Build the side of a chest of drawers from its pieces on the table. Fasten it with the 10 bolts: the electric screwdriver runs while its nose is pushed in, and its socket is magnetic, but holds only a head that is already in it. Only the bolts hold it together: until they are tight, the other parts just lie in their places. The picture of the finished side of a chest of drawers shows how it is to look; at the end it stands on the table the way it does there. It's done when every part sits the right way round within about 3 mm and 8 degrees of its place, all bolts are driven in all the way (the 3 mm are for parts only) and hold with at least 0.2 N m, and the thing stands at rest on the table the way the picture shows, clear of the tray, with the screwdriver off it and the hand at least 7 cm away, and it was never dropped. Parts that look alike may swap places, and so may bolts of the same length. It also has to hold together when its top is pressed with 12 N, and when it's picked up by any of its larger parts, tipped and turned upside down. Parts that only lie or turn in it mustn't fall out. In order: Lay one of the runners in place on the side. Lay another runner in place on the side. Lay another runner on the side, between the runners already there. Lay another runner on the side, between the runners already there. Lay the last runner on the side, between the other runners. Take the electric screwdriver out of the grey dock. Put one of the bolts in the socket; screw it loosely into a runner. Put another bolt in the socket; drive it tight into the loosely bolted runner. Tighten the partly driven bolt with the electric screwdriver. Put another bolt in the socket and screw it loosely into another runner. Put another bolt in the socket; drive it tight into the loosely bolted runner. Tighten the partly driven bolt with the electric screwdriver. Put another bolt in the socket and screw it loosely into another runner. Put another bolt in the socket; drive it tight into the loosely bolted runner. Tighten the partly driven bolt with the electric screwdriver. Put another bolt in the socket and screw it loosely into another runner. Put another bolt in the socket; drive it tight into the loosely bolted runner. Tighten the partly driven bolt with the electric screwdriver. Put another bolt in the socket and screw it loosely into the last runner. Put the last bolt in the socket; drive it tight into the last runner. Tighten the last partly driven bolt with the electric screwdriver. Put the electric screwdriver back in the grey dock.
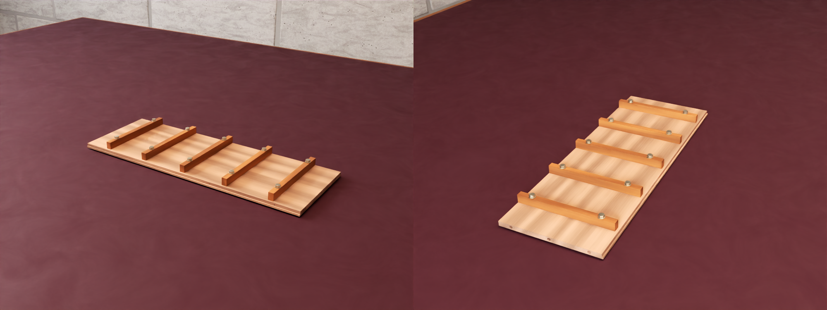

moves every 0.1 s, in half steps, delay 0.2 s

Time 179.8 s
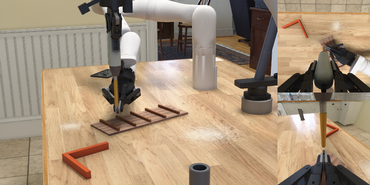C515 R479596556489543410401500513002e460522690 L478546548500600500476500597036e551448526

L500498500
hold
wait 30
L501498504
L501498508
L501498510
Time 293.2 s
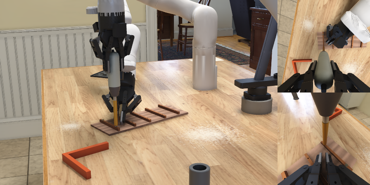C515 R479606559490567426401499513008e466495667 L476561548500600499584500555036e542452514

hold
L502512499
hold
hold
L504512499
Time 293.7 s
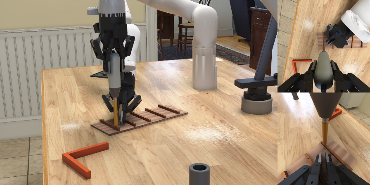C515 R479606559490567426401499513008e466495667 L477562548500600500584501555036e542451514

L504514499
hold
hold
L504514499
hold
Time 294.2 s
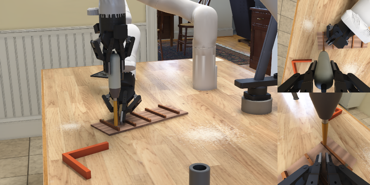C515 R479606559490567426401499513008e466495667 L477562548499600500584501555036e542451514

hold
hold
L504514499
hold
hold
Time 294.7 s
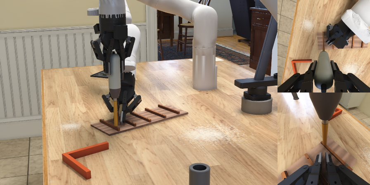C515 R479606559490567426401499513008e466495667 L477563548499600500584501555036e542451514

L504514499
hold
hold
L504514499
hold
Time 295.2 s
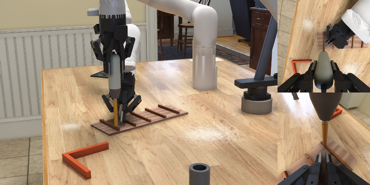C515 R479606559490567426401499513008e466495667 L477563548499600500584501555036e542451514

L504516499
hold
hold
hold
hold
